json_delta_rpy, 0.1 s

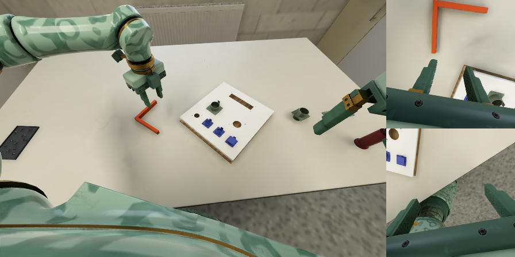R 370 -242 287, 0 0 -100, 0 -100 0, 110. L 469 239 153, 0 0 -100, 91 -42 0, 46. Base. Head 15 58. Camera 169 17 512, 51 14 -85, 26 -97 0

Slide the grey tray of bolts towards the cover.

{"base": {"forward": -9.9, "left": 17.6, "turn_left": 1.6}}
